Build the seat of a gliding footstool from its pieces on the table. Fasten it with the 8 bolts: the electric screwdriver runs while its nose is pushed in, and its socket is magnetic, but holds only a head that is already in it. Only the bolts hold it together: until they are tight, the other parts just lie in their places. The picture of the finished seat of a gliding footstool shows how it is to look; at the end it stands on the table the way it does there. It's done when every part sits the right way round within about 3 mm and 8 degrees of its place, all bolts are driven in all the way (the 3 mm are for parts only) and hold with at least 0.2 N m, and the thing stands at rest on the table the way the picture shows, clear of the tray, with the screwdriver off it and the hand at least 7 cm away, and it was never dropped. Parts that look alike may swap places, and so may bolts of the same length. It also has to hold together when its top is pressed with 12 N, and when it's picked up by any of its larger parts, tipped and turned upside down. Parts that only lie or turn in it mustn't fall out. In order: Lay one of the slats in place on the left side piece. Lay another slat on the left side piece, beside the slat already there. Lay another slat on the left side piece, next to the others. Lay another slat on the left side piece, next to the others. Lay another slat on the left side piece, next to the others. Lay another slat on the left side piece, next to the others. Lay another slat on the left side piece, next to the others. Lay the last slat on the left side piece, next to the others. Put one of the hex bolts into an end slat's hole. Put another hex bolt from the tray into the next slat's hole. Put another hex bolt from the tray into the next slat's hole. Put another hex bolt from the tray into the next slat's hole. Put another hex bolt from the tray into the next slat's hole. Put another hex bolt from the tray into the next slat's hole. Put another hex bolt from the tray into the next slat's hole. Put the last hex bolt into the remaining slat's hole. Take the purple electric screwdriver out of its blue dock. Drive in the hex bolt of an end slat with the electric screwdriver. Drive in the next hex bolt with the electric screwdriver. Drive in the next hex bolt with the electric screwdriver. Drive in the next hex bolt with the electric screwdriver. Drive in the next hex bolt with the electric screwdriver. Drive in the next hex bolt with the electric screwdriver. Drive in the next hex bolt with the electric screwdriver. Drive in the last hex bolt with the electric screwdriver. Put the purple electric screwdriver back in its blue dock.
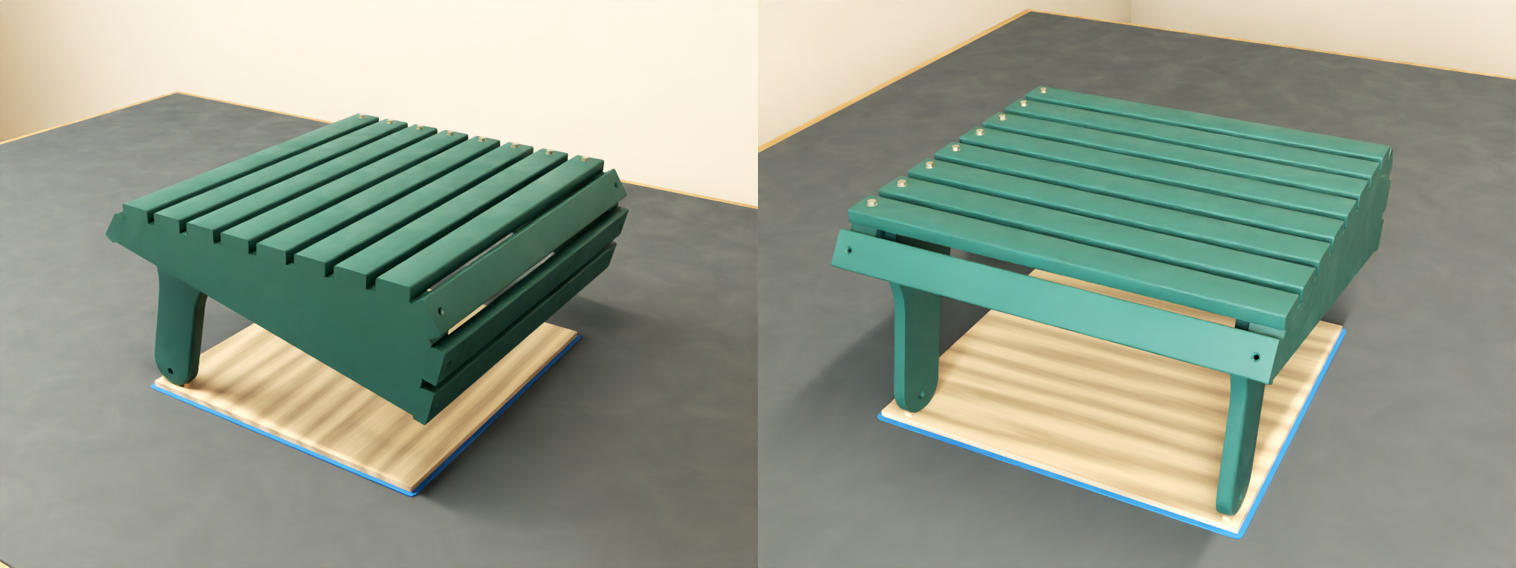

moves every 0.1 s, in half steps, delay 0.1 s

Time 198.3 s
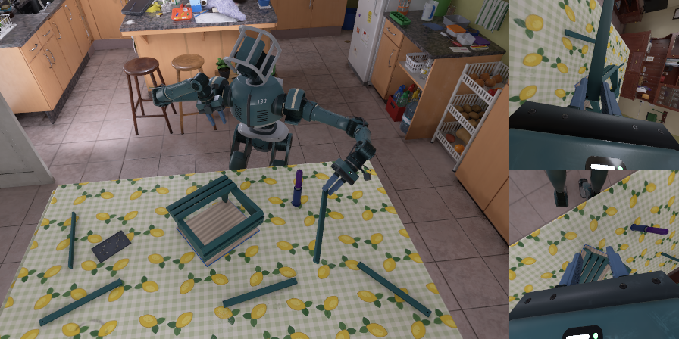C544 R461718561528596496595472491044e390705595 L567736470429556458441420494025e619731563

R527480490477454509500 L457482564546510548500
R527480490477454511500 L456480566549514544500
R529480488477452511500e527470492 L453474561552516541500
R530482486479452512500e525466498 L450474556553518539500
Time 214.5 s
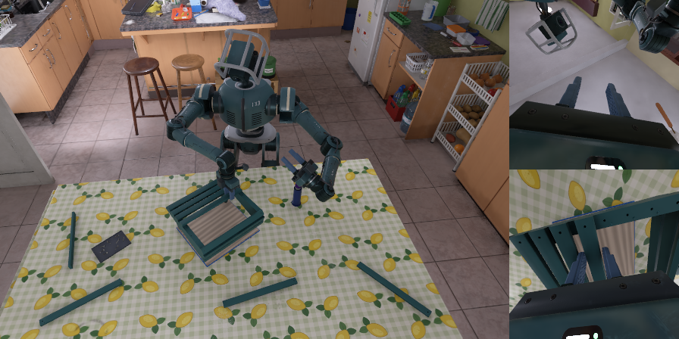C544 R472774500499600498563499422030e413718548 L530718503430450550441501419046e588747548

hold
R500496500500500500477
R500502498
hold
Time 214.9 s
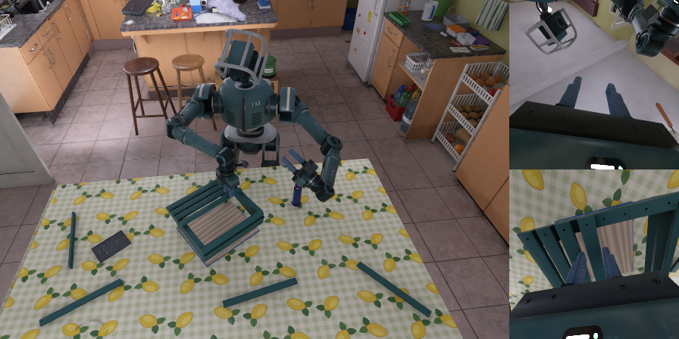C544 R472770500499600498563499422028e413716548 L530718503430450550441501419046e588747548

hold
hold
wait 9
R500502500
R500504500
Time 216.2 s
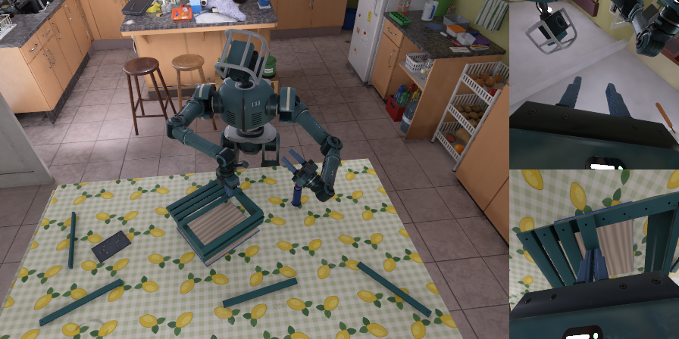C544 R472771500499600498563499423005e413716548 L530718503430450550441501419046e588747548

R500506500
R500506500
R500506500
R500508500
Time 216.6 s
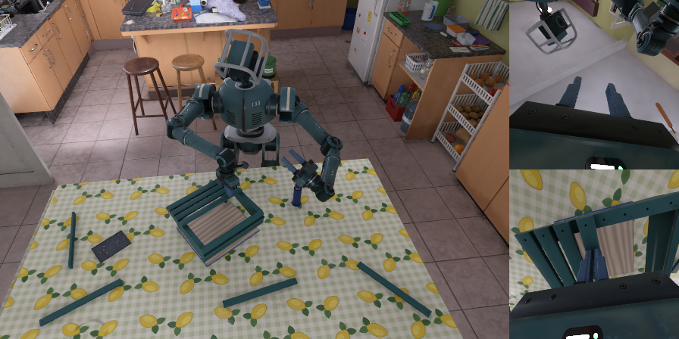C544 R472772500499600498563499423005e413717548 L530718503430450550441501419046e588747548

R498508501
R498510501
R497508503
R495508505
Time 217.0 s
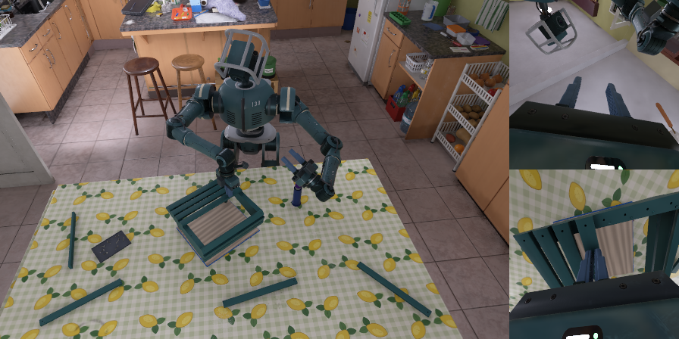C544 R472772500499600497563498423005e413717548 L530718503430450550441501419046e588747548

R495508505
R495508505
R495508505
R495506505
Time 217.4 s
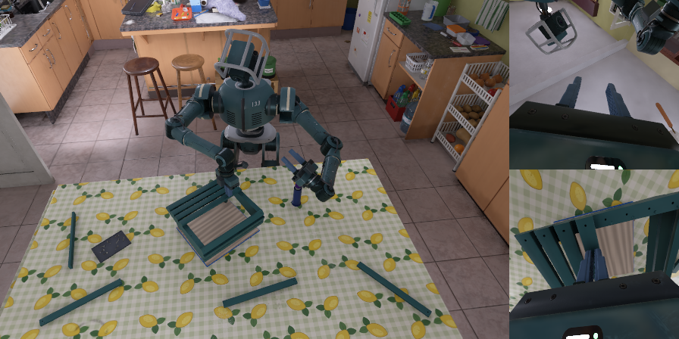C544 R472772500499600497563498423005e412717548 L530718503430450550441501419046e588747548

R497504505
R497504503
hold
hold
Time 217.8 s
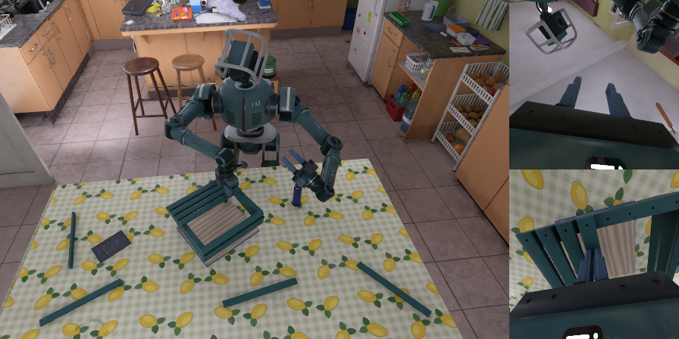C544 R471772501499600497563498422004e411717549 L530718503430450550441501419046e588747548

hold
Re499526498
hold
hold
hold
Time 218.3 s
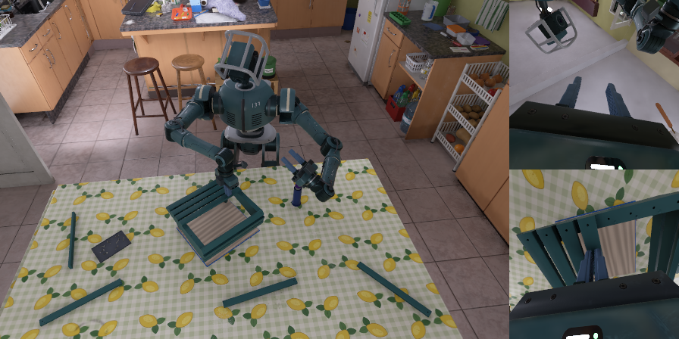C544 R471772501499600498563499423005e411720548 L530718503430450550441501419046e589748548

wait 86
R498504501
R495502505
R494502507
hold
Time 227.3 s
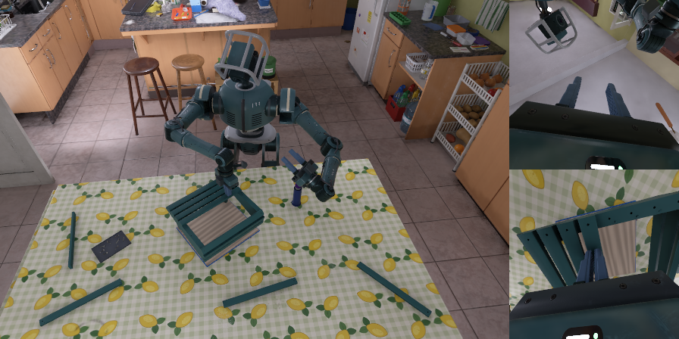C544 R471772502499600497563499422005e410720548 L530718503430450550441501419046e589748548

R500502500
R503502497
R505502495
R506498493 L500498500
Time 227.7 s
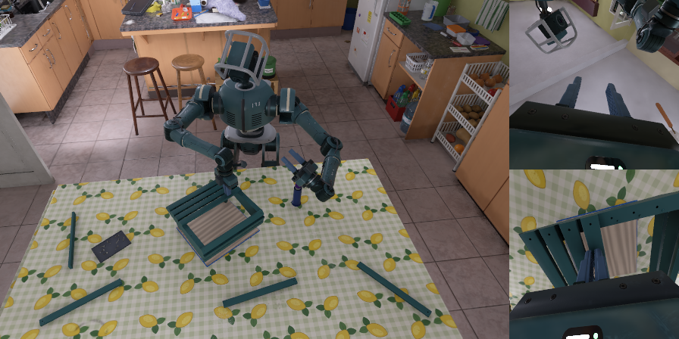C544 R470772502499600498563499422005e410720549 L530718503430450550441501419046e589748548

R501482494 L500488500
R490466498500504498540 L500474500
R464466504499516494540 L500460500
R437476506498530491538 L500456500
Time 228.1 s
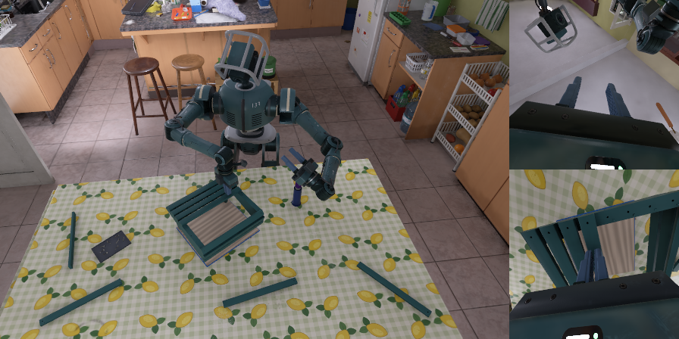C544 R470769501499600498562499422008e411719549 L530715503430450550441501419046e589747548

R410486506499540487500 L498462500
R398492507501546486500 L498474500
R398498507501548486500 L500488500
R402500508501548488500
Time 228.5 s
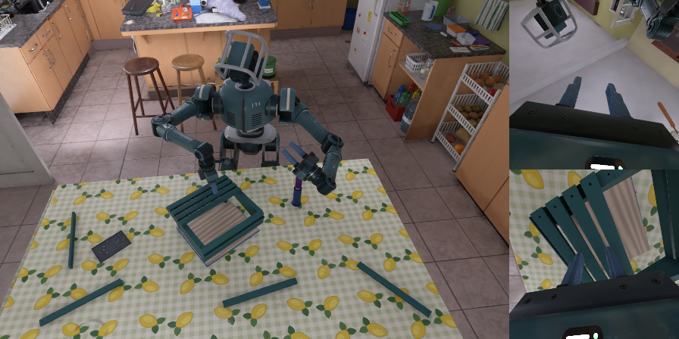C544 R452765502507600496538494408044e393719556 L530707503430450550441501419046e589744547

R400504508501548488500
R396506507501550488500 L500500500
R394512504500550490500e439510560
R397516503500548490500
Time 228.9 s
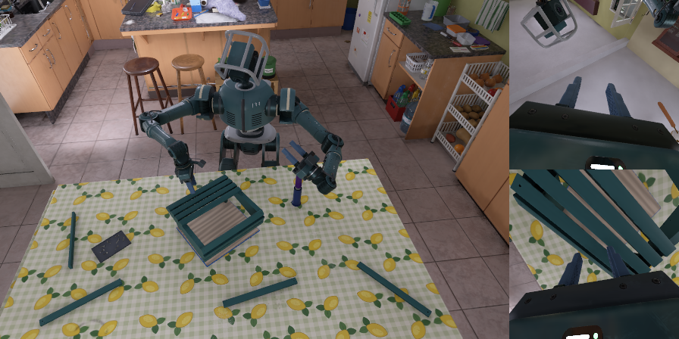C544 R430765503515599492500492400046e376722569 L530707503430450550441501419046e589744547

R398524505500546492500
R399528510500546492500
R401530510500546492500
R403532511499546494500
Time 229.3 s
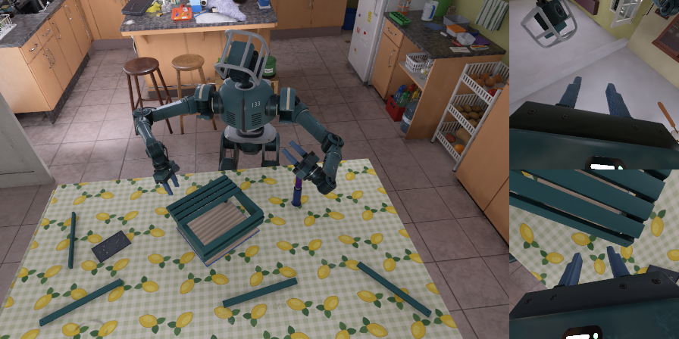C544 R407770504518597486464493407046e365725582 L530707503430450550441501419046e589744547

R404538507499546494500
R403540504501546494500
R401538502501546494500
R402536500499546496500
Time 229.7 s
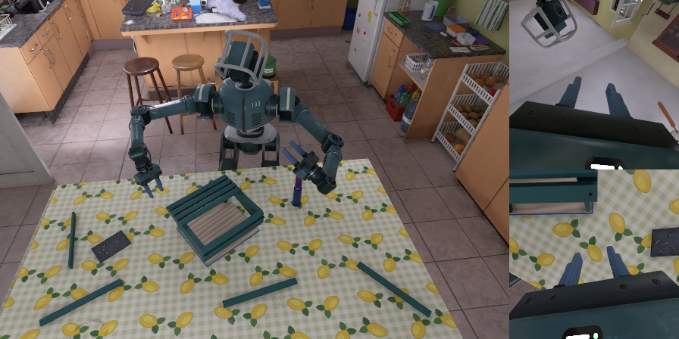C544 R385778505518596480434496425046e360729592 L530707503430450550441501419046e589744547

R401536502499546498500
R398536505499546498500e493504521
R398536507499546498500
R400536508499544498500
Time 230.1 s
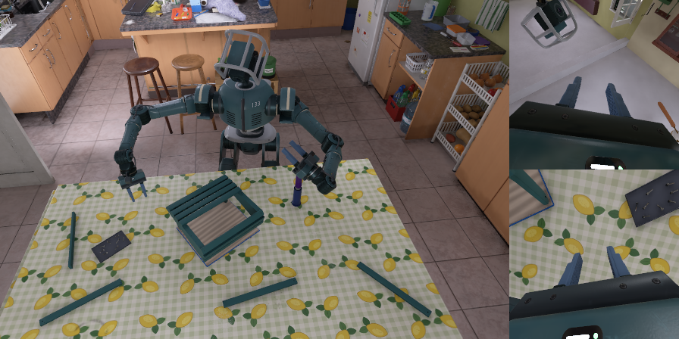C544 R362786505512596474412499453046e358732597 L530707503430450550441501419046e589743547

R400536508498544500500
R400534506498546500500
R402536506496544499500
R410534506496540501500
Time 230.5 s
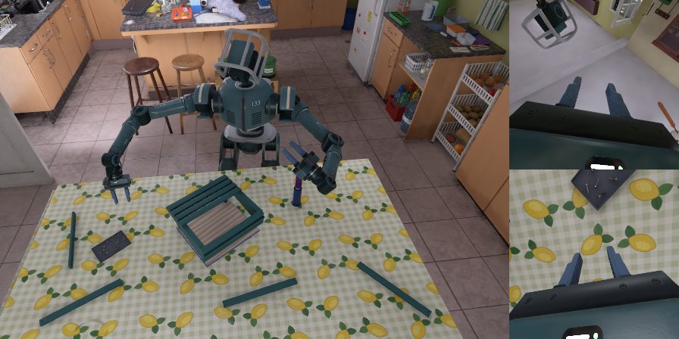C544 R339794507504595470401500486046e358734598 L530707503430450550441501419046e589743547

R431526505498530501500
R456516502500520502500
R479508501500510502500
hold
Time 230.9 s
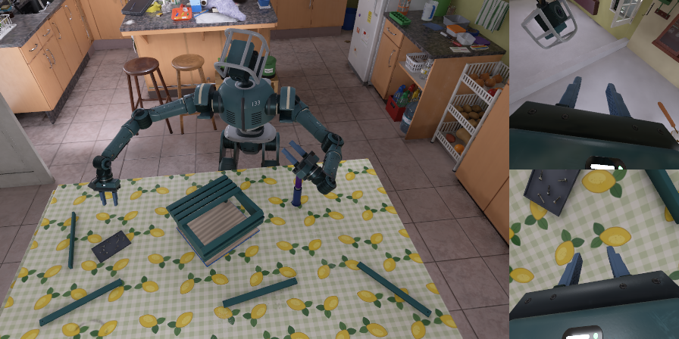C544 R324800509497595468400500509046e359736595 L530707503430450550441501419046e589743547

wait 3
R500500500
hold
B500498501
B500495503
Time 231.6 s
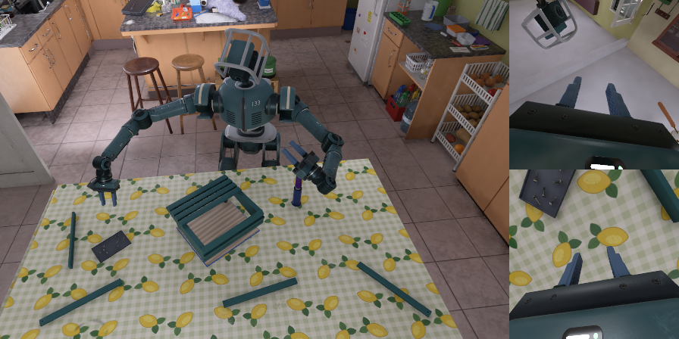C544 R323800509496595468401499510046e359737595 L530707503430450550441501419046e589743547

B500491506
B500488508
B500485510
B500482512
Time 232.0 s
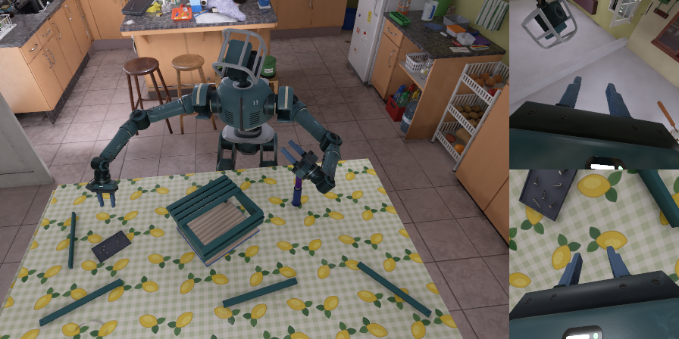C544 R321800506496595468400499509046e356737593 L529707504429450549443501418046e587743549

B501478514
B501475516
B500473518
B500471519
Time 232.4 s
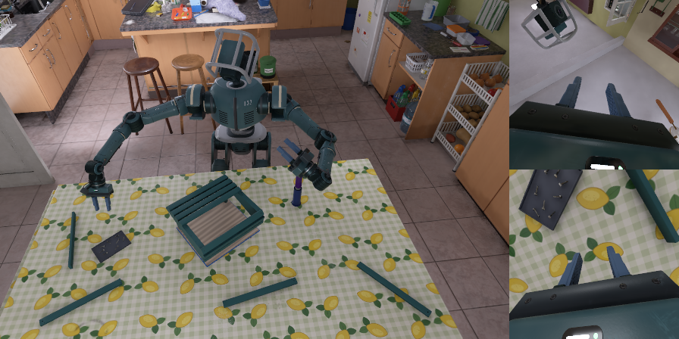C544 R317800500498595468400499505046e348737588 L525707506427450546446501416046e581743554

B501468521
B501466522
B501465523
B501464523
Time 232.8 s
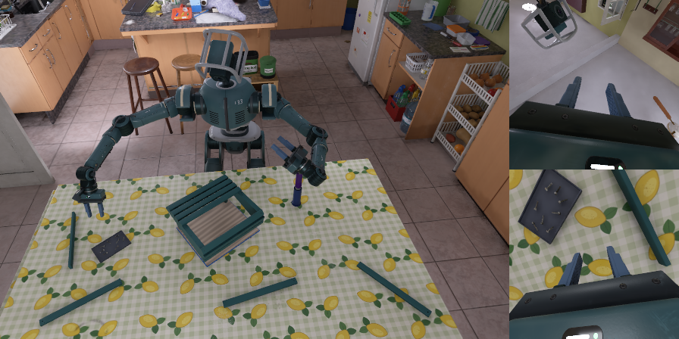C544 R312800491500595468400499498046e337737581 L519707510424450541452501412046e571743561

B501463524
B501462525
B501461525
B501461525
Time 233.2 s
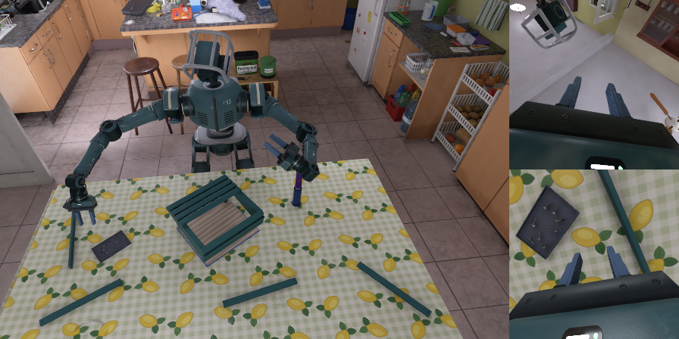C544 R307800479502595468400499491046e325737571 L511707513421450536458501409046e560743569

B501462525
B501463525
B501464524
B501465523
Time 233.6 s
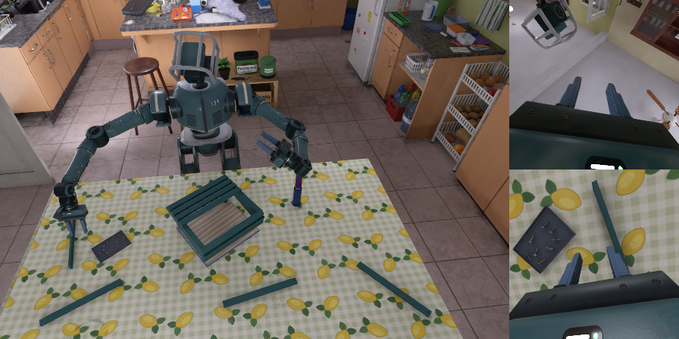C544 R302800467505595468401499483046e313737559 L503707516419450529465501406046e548743575

B500466522
B500468520
B501471519
B501473518
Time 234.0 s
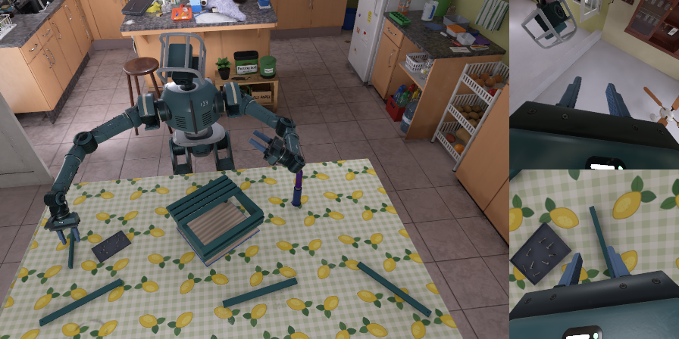C544 R298800455507595468403499477046e303737549 L496707519417450524472501404046e536743581

B500476516
B500479514
B500482512
B500484510
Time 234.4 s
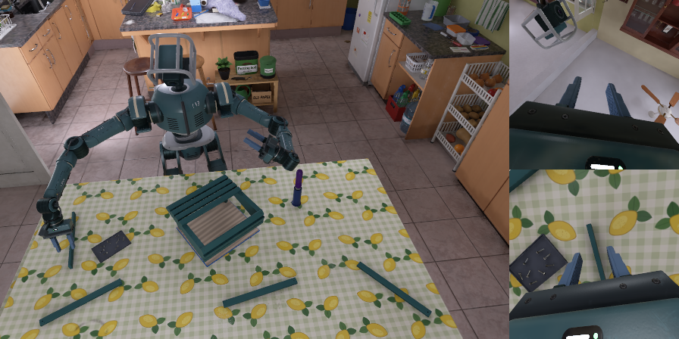C544 R296800447509595469404499472046e297737540 L490707520416450520477501403046e528743584

B500488508
B500491505
B500495503
hold
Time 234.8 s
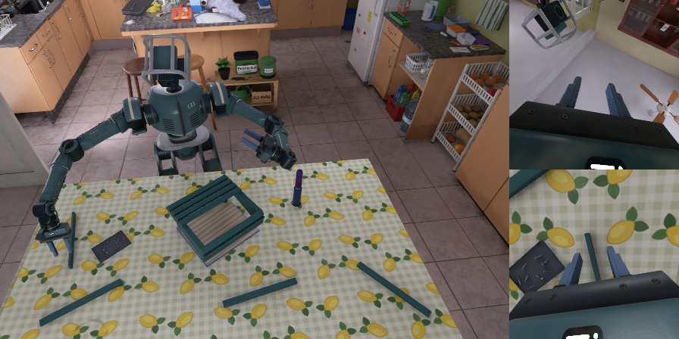C544 R295800443509595469405499469046e293737536 L487707521415450518479501402046e523743585

hold
hold
hold
hold
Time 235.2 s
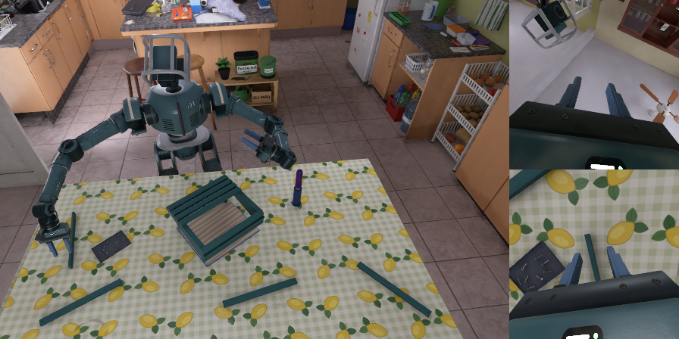C544 R295800442509595469405499469046e293737536 L487707521415450517479501402046e523743585

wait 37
R502500500
R517500506499500504500
R538498515496500509500
R561496522494500517500
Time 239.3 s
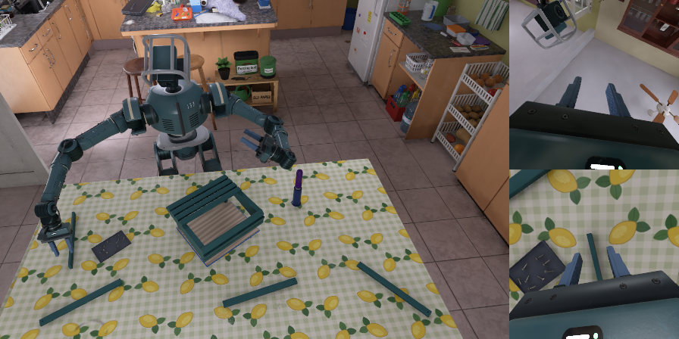C544 R298800443507595468405497469046e292736536 L487707521415450517479501402046e523743585

R576496526493500521500
R584498526493500521500
R582498525493500521500
R563500521494500517500
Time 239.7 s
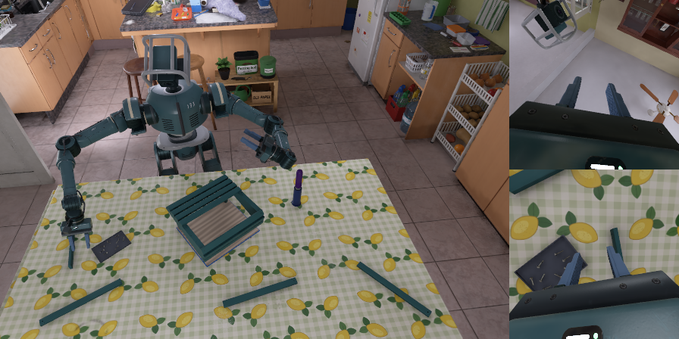C544 R315799449493593463407481470046e289734540 L487707521415450517479501402046e523743585

R542502514498500510500
R519504506499500504500
R505502503
hold
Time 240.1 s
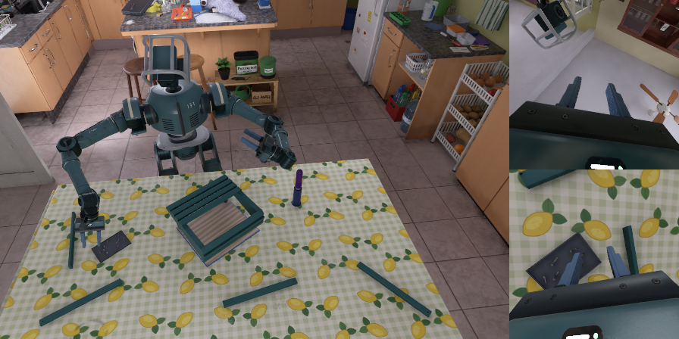C544 R323799451486591461408473470046e291734538 L487707521415450517479501402046e523743585

R500500500
hold
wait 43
R495500503502500500488
R479504512509502498500
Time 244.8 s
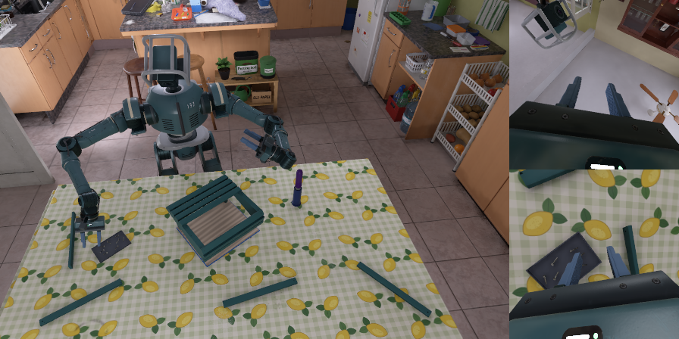C544 R323799451487591461408474470046e291734538 L487707521415450517479501402046e523743585

R460510522515502495500
R439516535522502493500
R422518546529502490500
R413522550533502489500
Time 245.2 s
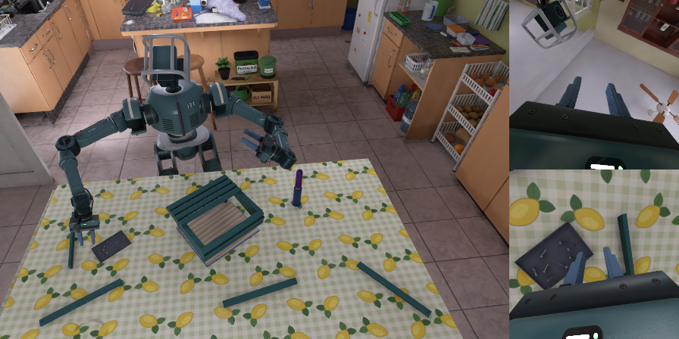C544 R315801456489595471407480469034e288734541 L487707521415450517479501402046e523743585

R413524548533504489500
R420522545531504491500
R433520540524502493500
R455522527515500497500
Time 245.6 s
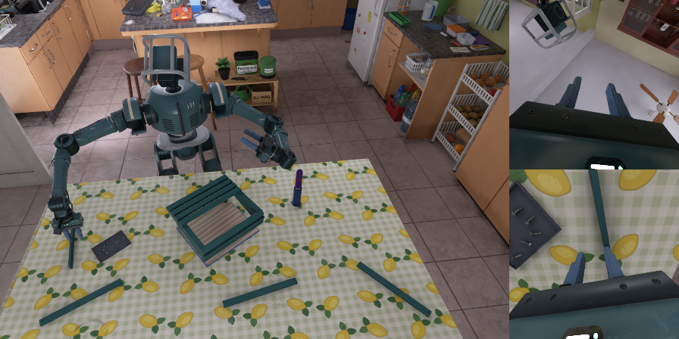C544 R296807466497600495405495468034e286735544 L487707521415450517479501402046e523743585

R474524515506500499500
R490526506
R495524503
hold
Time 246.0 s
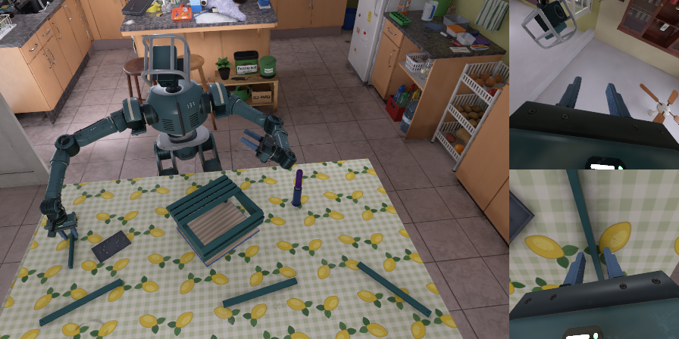C544 R289812470498600502405499468034e286736544 L487707521415450517479501402046e523743585

R500504500
R502500500500500500466
hold
R500500500
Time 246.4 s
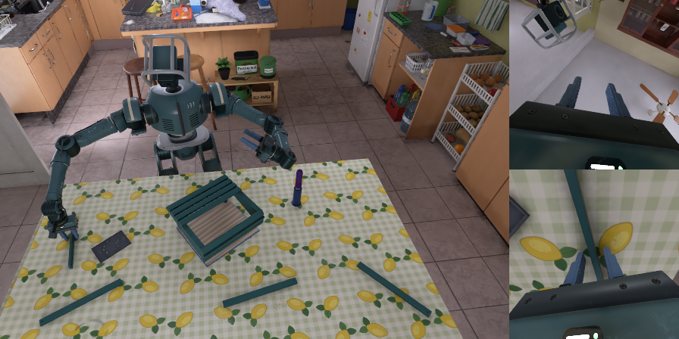C544 R289814470498600502405499468030e286737544 L487707521415450517479501402046e523743585

hold
hold
hold
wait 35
L500500500500500500503
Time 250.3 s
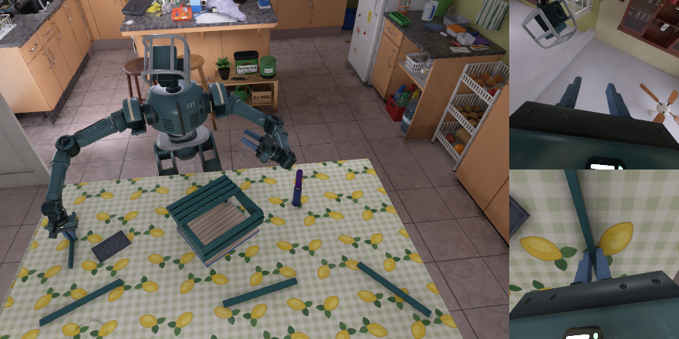C544 R289814470498600502405499468010e286737544 L487707521415450517479501402046e523743585

R502488499 L492504498499500494500
R502470499 L478508497496502483495
R518460504501498496500 L463514493491504467500
R540460511503496488500 L447520488488504452500
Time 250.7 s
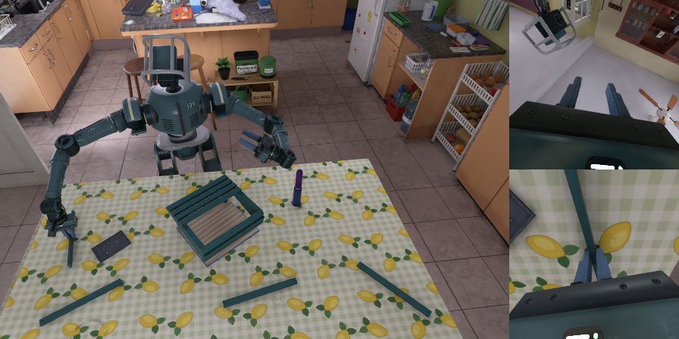C544 R290810470498600502405499468010e286736544 L484708520411458519478501402044e522742584

R566462515504492482500 L442526485482504445500
R586462520503490476500 L440528482476504443500
R597460522504488474500e494486509 L443528481474504443500
R597460522502488472500 L446528484470504444500
